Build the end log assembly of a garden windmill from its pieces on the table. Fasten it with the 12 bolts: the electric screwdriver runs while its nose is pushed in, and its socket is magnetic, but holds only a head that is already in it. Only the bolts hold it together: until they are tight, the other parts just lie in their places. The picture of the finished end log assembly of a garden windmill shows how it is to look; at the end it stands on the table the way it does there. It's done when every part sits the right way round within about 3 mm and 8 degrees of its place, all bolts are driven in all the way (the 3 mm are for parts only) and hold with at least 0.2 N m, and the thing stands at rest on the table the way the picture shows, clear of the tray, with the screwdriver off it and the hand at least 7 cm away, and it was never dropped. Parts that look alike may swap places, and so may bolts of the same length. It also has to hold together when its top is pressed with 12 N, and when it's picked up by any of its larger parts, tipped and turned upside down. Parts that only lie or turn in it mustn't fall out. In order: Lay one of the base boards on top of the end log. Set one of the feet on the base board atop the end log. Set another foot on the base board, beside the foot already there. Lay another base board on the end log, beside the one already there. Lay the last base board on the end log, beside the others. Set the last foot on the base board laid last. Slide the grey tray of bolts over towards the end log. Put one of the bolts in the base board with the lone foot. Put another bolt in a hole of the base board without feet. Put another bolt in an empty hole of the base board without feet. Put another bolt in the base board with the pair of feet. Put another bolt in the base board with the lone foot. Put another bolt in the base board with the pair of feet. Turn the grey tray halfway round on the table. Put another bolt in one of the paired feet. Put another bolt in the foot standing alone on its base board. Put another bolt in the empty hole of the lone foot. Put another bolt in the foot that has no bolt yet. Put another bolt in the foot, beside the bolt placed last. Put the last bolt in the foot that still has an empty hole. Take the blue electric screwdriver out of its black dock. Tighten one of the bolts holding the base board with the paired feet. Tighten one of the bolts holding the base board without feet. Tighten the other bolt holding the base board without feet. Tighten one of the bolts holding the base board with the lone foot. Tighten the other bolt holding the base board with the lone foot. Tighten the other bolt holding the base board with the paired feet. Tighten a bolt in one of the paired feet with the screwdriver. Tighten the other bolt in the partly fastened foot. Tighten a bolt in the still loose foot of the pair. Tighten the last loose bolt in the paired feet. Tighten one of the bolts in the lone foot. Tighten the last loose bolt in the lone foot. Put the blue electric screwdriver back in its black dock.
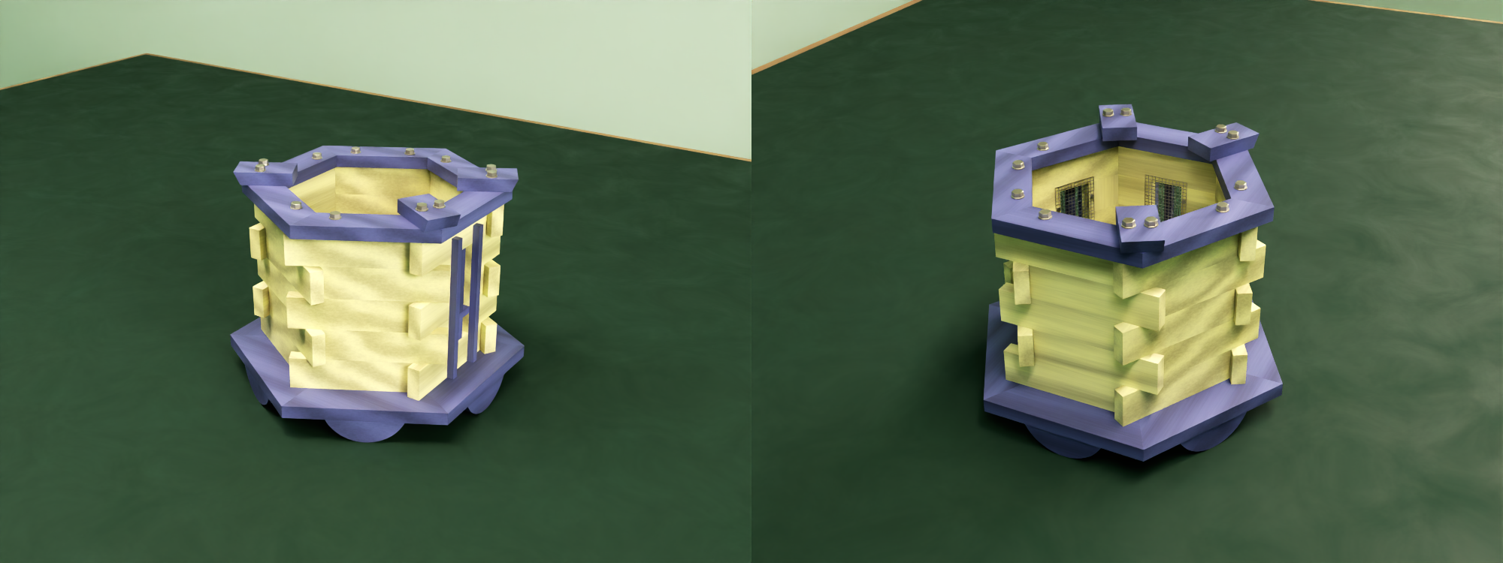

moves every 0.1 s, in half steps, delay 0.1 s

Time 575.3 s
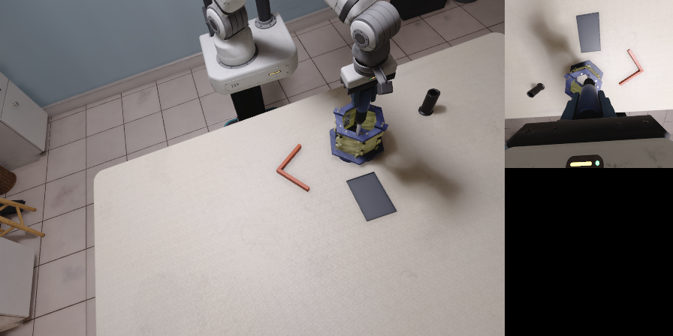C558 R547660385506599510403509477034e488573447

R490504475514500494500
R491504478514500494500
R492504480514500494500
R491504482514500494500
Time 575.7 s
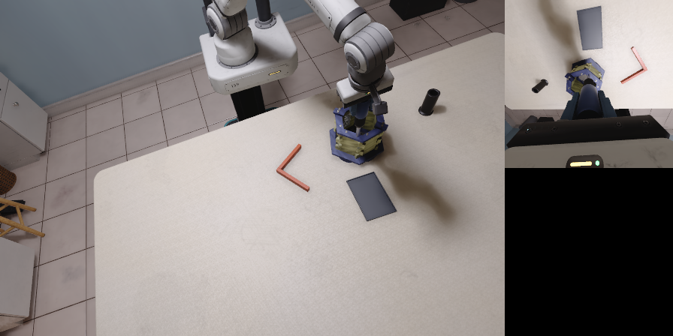C558 R545661380511597522404516478034e488578440

R491504482512500495500
R493504483512502495500
R495504484511500497500
R496504487509500496500
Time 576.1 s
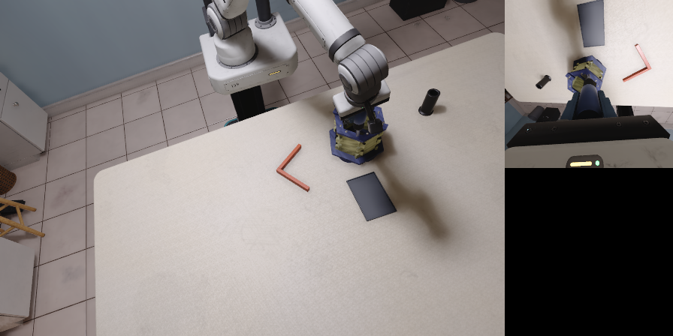C558 R544662376514594531404521480034e488583434

R495500493506500496500
R498494499504500497500
R502484505500500500500
R505474512495500502500
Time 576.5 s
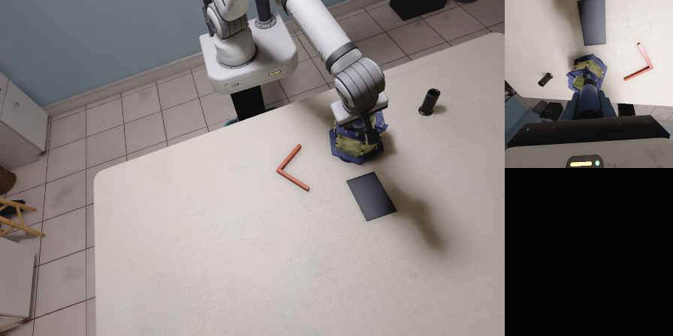C558 R543662374516592535405524481034e488584432

R508468520489500503500
R511466526486500506500
R518472530483498507500
R527480534478498509500
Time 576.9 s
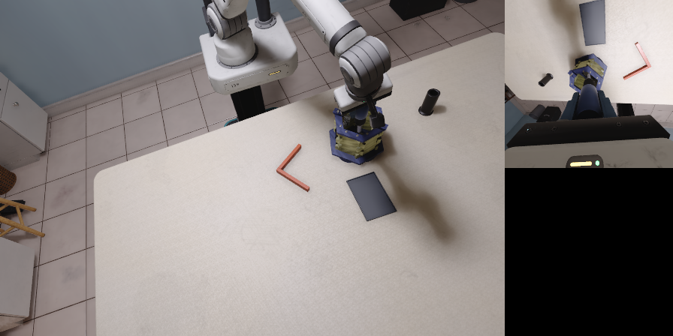C558 R545656379513596527404519479034e488578440

R532486539475500510500
R535488541473500509500
R531494536475500510500
R527502530478500509500
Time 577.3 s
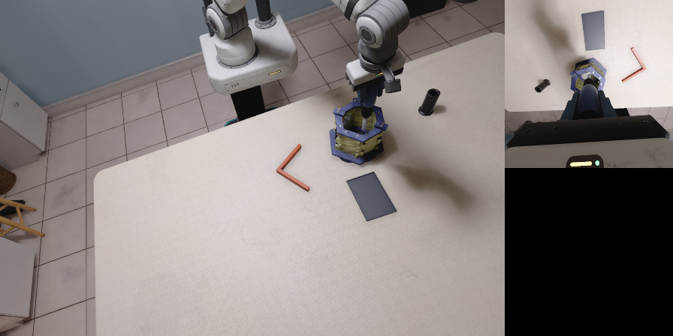C558 R553654387506600508403508476034e489572452

R520506522484500505500
R513508514489500503500
R506506505495502502500
R502500501497500501500
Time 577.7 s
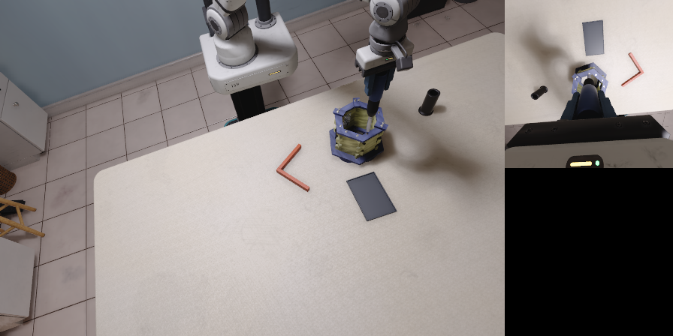C558 R556656391502600497403501476034e491571456

hold
hold
R499498502
hold
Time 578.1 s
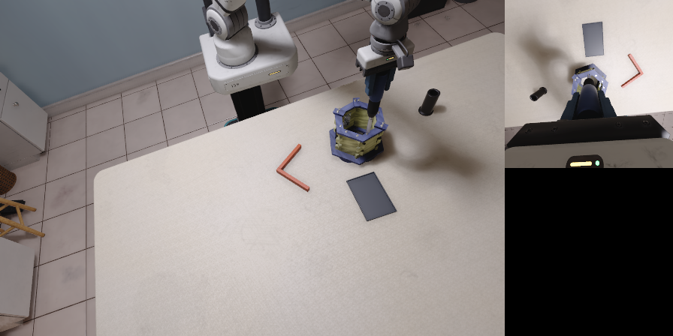C558 R556656391501600496403500476034e491570456

hold
hold
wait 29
R500500500
R498502499
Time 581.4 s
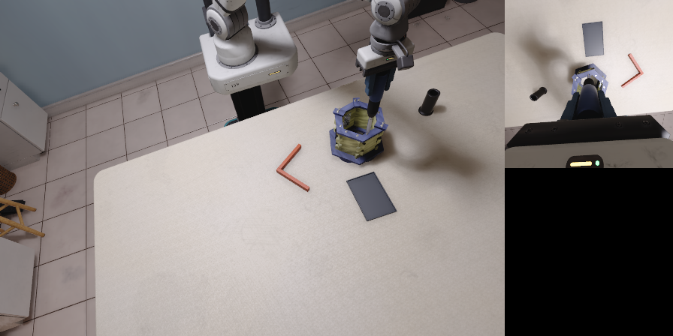C558 R557656391501600496403500476034e491570456

R498504499
R498504499
R500504500
R500504500
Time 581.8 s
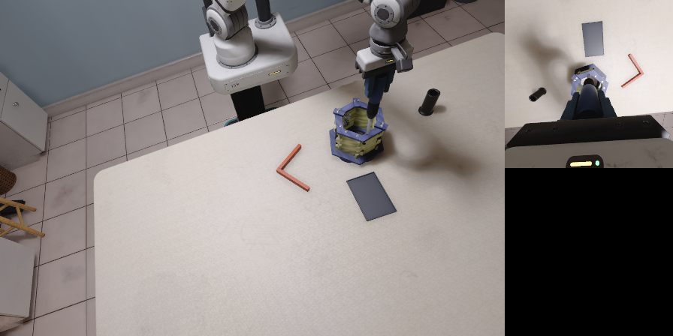C558 R556657391501600496403500476034e491571455

R500504500
R500506500
hold
R500506500
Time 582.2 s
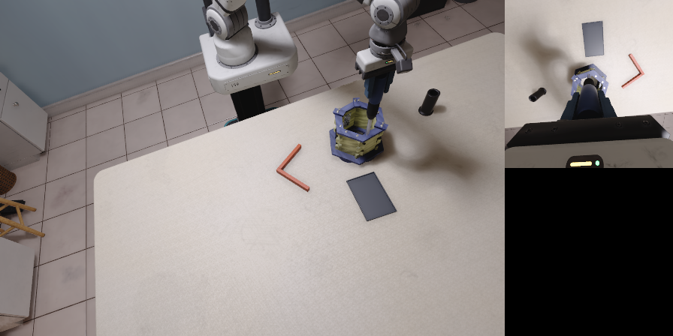C558 R556658391501600496403500476034e491571455

hold
R500506500
hold
hold
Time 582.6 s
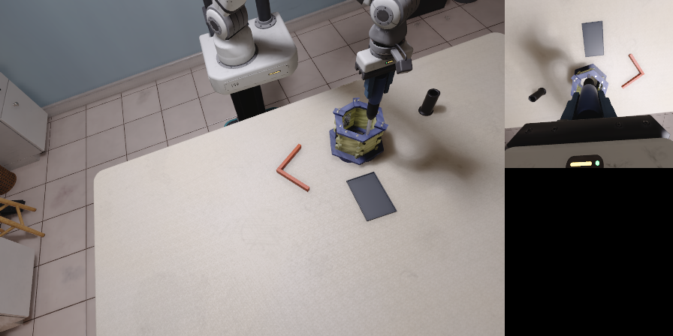C558 R556658391502600496403501476034e491571455

R500506500
hold
hold
hold
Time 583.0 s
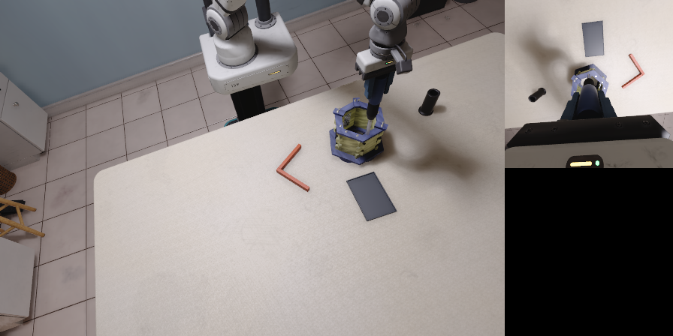C558 R556658391501600496403500476034e491571455

hold
hold
hold
hold
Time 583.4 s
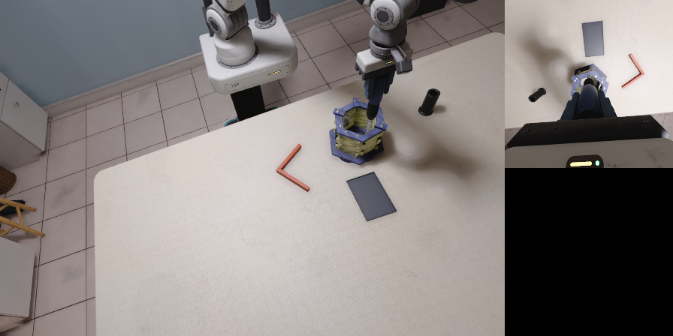C558 R556658391501600496403500476034e491571455

hold
hold
hold
hold
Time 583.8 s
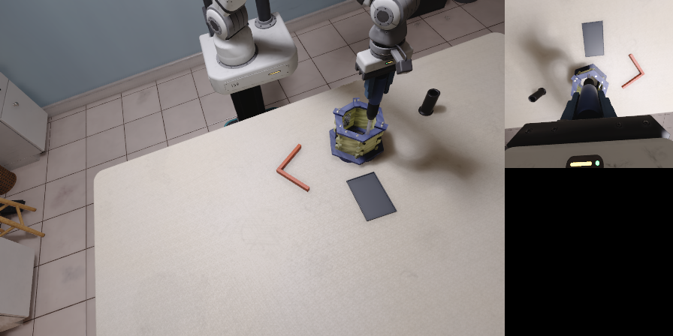C558 R556658391501600496403500476034e491571455

hold
R500508500
R500510500
hold
